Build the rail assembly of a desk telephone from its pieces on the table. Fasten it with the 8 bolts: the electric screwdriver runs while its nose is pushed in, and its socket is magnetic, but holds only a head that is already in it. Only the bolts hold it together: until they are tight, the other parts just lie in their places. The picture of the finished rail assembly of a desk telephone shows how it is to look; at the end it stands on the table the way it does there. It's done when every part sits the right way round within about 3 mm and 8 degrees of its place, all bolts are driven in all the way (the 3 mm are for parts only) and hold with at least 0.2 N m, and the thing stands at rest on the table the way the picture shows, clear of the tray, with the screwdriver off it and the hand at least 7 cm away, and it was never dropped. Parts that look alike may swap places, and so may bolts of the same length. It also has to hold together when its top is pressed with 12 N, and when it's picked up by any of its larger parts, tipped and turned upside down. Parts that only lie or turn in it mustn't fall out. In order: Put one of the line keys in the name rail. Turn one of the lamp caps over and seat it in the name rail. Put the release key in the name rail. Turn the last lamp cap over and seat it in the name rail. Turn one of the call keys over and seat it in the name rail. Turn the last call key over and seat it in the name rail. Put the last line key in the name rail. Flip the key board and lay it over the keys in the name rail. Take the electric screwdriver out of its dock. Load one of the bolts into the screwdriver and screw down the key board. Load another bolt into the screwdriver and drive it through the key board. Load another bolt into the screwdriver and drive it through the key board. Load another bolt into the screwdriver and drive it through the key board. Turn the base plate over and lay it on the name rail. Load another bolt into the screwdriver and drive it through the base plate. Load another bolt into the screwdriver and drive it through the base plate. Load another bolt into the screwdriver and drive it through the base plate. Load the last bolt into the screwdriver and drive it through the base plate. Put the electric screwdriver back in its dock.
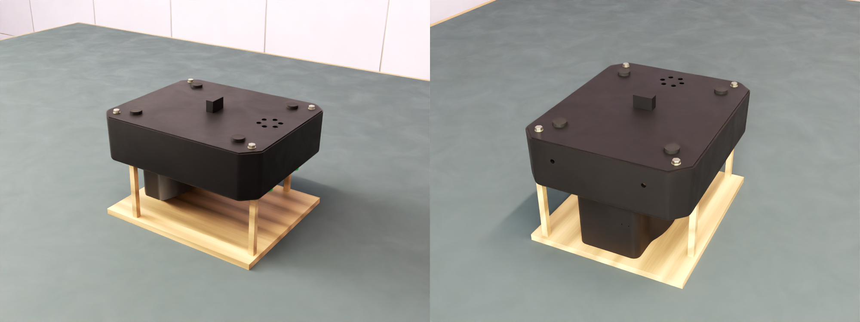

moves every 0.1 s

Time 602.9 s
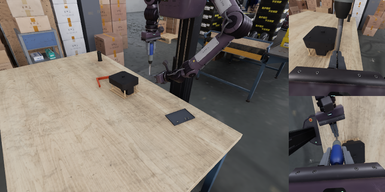C534 R509582494500600500423500437030e459480537 L510622494428532562565500576002e598530438

L498498503508500509500
R500499502500502501500 L498498503506500507500
R501499502500507500500 L499497502503500504500
R501500502500512500500 L499497502
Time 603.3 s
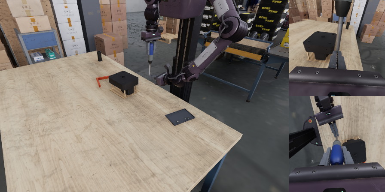C534 R509582494499600500418499443030e459480537 L509621494426522564565500576002e597535441

R501500502500516500500
R501500502500518499500e499504500
R501501502500518499500
R501501502500518499500
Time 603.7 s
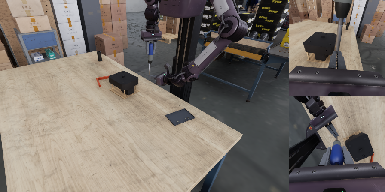C534 R509582494498600500406498466030e459482537 L509621494426522564565500576002e596535442

R501500502500518499500
R501499502500518499500
R501500502500518499500
R501500501500518499500
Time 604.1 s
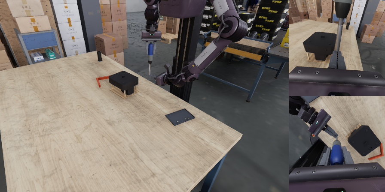C534 R509582494498600500400499494030e458485538 L509621494426522564565500576001e597535442

R501500502500518499500
R501499502500518499500
R501499502500517499500e500503501
R501500501501517499500 Le498502499
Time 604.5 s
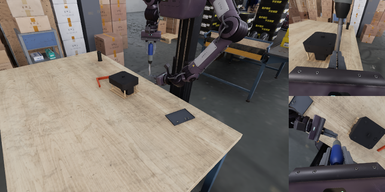C534 R509582494499600501402499521030e458487538 L509621494426522564565500576002e597535441

R501499502500515499500
R500499502500510499500
R500500503500501499500
R501499502500495499500
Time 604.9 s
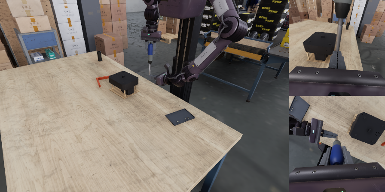C534 R509582494499600501405499531030e457487538 L509621495426522564565500576001e596535441

L500498501
hold
L500498501
hold
hold
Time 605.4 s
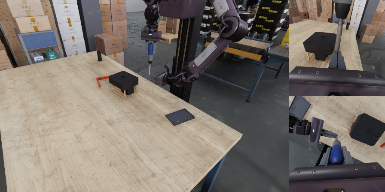C534 R509582494499600501404499529030e457487538 L509621494426522564565500576001e596535441

hold
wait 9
L500499501500500500514
L500499501500500500508
hold
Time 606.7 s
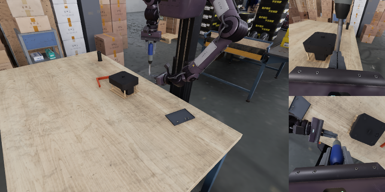C534 R509582494499600501404499529030e457487538 L509621494426522564565500576001e596535441

hold
hold
R500499501500500500500 L500499502
hold
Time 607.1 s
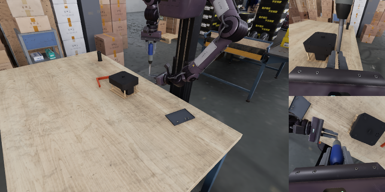C534 R509582494499600501404499528030e457487538 L509621494426522564565500576008e596535441

L502500500
R500499502 L505502497
R498498503 L509504492499499498500
R494496503500501500500e499491503 L513506487499499494500
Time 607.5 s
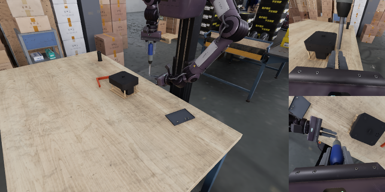C534 R509582495500600501404499528030e457487539 L511622492426523563565500576008e598534441

R486495504500503500500e496484507 L518510479498498487500
R476495506500506500500 L521513470496496481500
R465497509500508500500 L523515461495494476500
R457499512500510500500 L524517457494492472500
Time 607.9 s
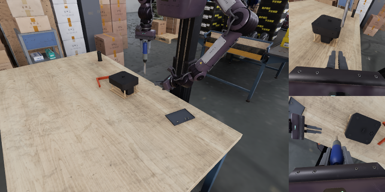C534 R499581496500600502407499536030e452483545 L520627479432545557558486580008e602525436

R453499512499512501500e482496530 L524517455493491470500
R453501511499512501500 L525516454493489470500
R455501510500511500500 L526515453491487471500
R456501511500511500500 L527514453490487472500
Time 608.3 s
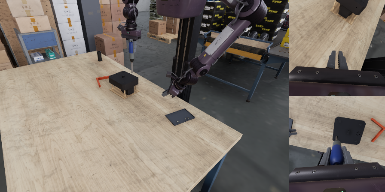C534 R478581501500600501415499552030e444482559 L531635458452578540534475591008e605515433

R455501511500511501500e492498524 L527512453489486473500
R453501511500512501500 L527511452488484474500e490495495
R453501511500512500500e493505522 L528511452487484476500
R453501511500511500500 L526512454486485478500
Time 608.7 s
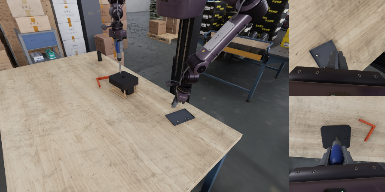C534 R457582505500600501426499567030e441482570 L544640436480597516502484599008e602512431

R458504512500510501500 L522513465488487482500
R464506509499509501500 L515512474490490487500
R475510507500506501500 L510513485494495492500
R485510505500504501500 L505512495497498496500
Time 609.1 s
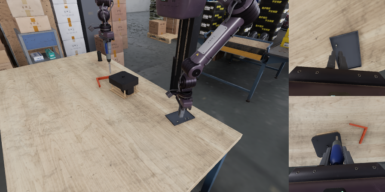C534 R441586508499600501435499576030e439485575 L551646423499600501486499599008e596516431

R494507503 L503509500
R499504502 L502505501
R501501501
hold
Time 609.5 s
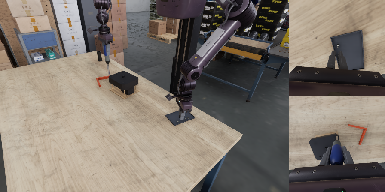C534 R439589509499600501436498577030e439487575 L552649423501600500485500599008e594518431

hold
R501499501500500499500
hold
L500499501
hold
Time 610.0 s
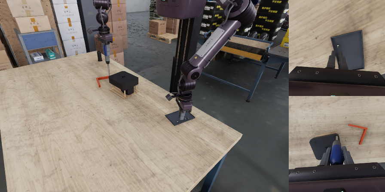C534 R439589509500600501436499577030e439487575 L552649423500600500485500599008e594518431

hold
hold
hold
hold
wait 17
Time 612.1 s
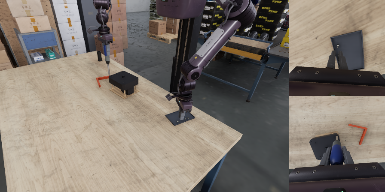C534 R439589509500600501436499577030e439487575 L552649423500600500485500599008e594518431

hold
hold
hold
hold
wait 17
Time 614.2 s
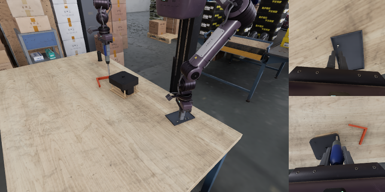C534 R439589509500600501436499577030e439487575 L552649423500600500485500599008e594518431

hold
L500499501500500500492
L499500501
L498501501
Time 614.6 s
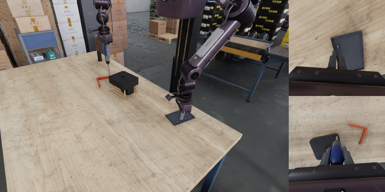C534 R439589509500600501436499577030e439487575 L551649423501600500485500599000e594518431

L497502501
L495503500
L494503500
L495504500
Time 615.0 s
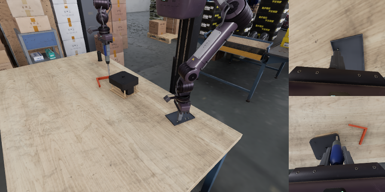C534 R439589509500600501436499577030e439487575 L549651422501600500485500599000e591519432

L496505500
L497505500
L498505501
L500505501
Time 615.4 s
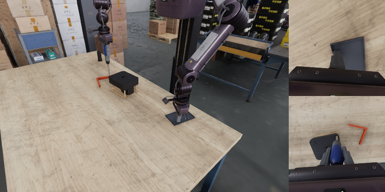C534 R439589509500600501436499577030e439487575 L548654422501600500485500599000e589522432

L500503501
hold
L500501501
L499501502
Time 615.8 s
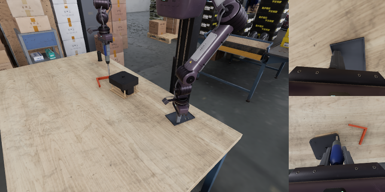C534 R439589509500600501436499577030e439487575 L548654422501600500485500599000e588522433

L499501504
L499501506
L499501506
L499501506
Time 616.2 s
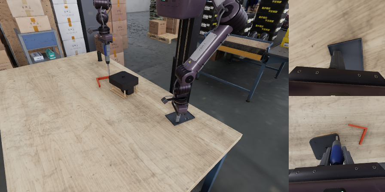C534 R439589509500600501436499577030e439487575 L547654424500600500485500599000e588522433

L499501507
L499501506
L499499505
L500497503
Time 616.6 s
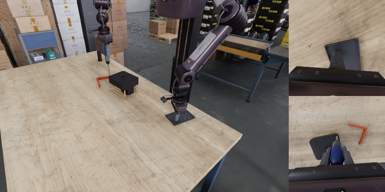C534 R439589509500600501436499577030e439487575 L546654426501600500485500599000e588523433

L500495501
L500493501
L501494501
hold
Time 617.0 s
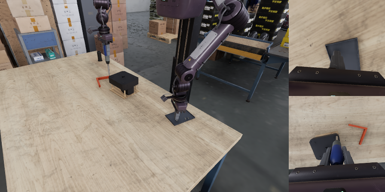C534 R439589509500600501436499577030e439487575 L546652426500600500485500599000e589521432

hold
hold
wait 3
L500498502500500500514
L501495501500499500509
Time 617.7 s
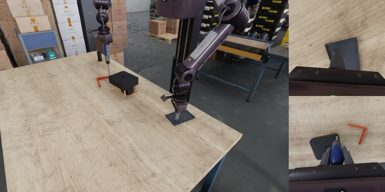C534 R439589509500600501436499577030e439487575 L546652426501600500485500599000e589521432

L502491501499497500500
L505488502499495500500
L508488502500493500500
L509491501500492501500
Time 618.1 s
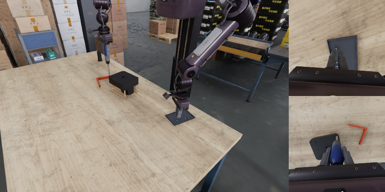C534 R439589509500600501436499577030e439487575 L549647426500600500476500597008e593518431

L508496501500493501500
L506502501500496500500
L502506501500498500500
L501506501
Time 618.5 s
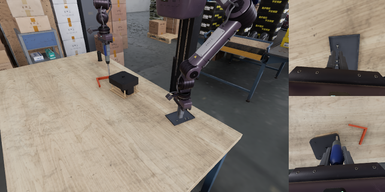C534 R439589509500600501436499577030e439487575 L551649426500600500470500596008e595518432

L500503501
hold
hold
hold
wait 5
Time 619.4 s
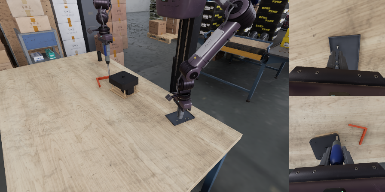C534 R439589509500600501436499577030e439487575 L551649426500600500470500596008e595519432

hold
hold
hold
hold
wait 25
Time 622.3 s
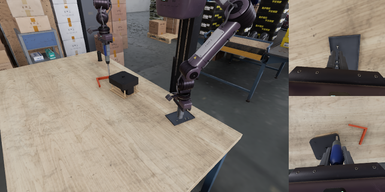C534 R439589509500600501436499577030e439487575 L551649426500600500470500596008e595519432

hold
hold
hold
hold
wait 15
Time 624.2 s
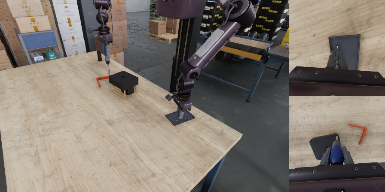C534 R439589509500600501436499577030e439487575 L551649426500600500470500596008e595519432

hold
hold
hold
hold
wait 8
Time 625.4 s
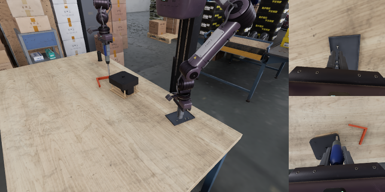C534 R439589509500600501436499577030e439487575 L551649426500600500470500596008e595519432

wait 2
L500500501500499500500
R501499503 L500502502500497500500e492501500
R502499504 L499504503500494500500
R503501505 L498506502500491500500
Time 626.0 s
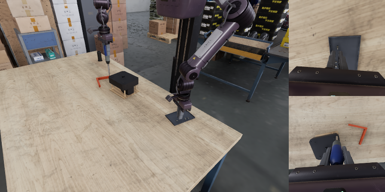C534 R439589509500600501436499577030e439487576 L550651426500600500466500594008e593519432

R503502505 L498509503500489499500
R502502504 L499509502500492499500
L500507501500496500500
L500505500
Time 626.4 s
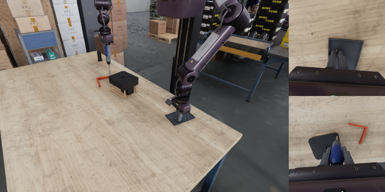C534 R440590510500600501436499577030e439487576 L549655426501600500455500589008e591523433

R500499501 L500503501
hold
hold
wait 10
R501499501
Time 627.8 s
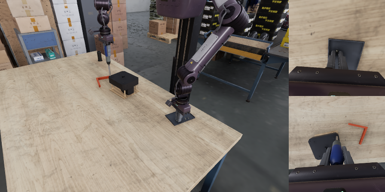C534 R440590510500600501436499577030e439488576 L549656426501600500455500589008e590523433

R502500501
R502501501
R501501502
R500500502
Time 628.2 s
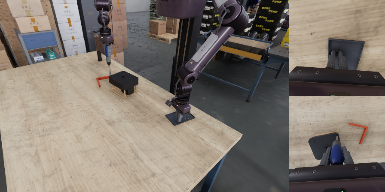C534 R440591510500600501436499577030e439488576 L549656426501600500455500589008e590523433

R500501502
hold
R501502501
hold
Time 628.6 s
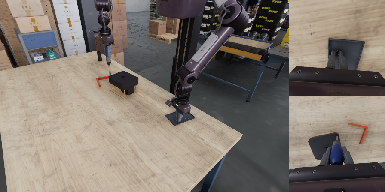C534 R440591510499600501436499577030e439488576 L549656426501600500455500589008e590523433

R500502502
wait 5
L500500502
hold
L501500502
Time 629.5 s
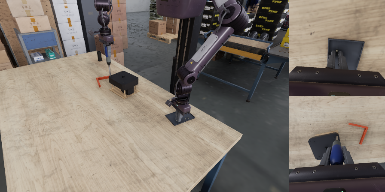C534 R440591510500600501436499577030e439488576 L549656427501600500455500589008e590524434

L501500502500500500497
hold
hold
L501500501500500500508
L501500501500500500497
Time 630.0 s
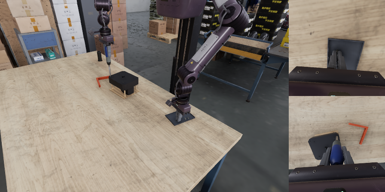C534 R440591510500600501436499577030e439488576 L550656427500600500455500589002e590524433

hold
hold
L501500500499499500497
hold
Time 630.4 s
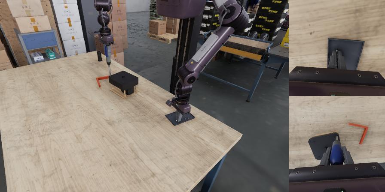C534 R440591510500600501436499577030e439488576 L550656427500600500454500589002e591524434

L500500501500500500500
hold
hold
L500500501500500500508
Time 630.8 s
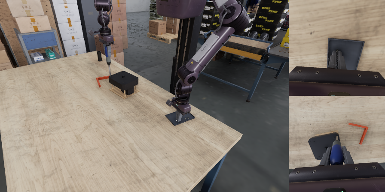C534 R440591510500600501436499577030e439488576 L550656427500600500454500589002e591524434

hold
hold
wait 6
R500499501
R500497501
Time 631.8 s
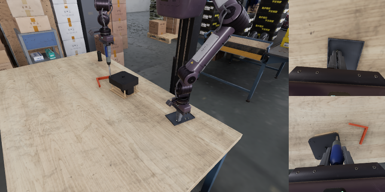C534 R440591510500600501436499577030e439488576 L550656427500600500454500589002e591524434

R500497501
R500497501
R500499501
R501500501
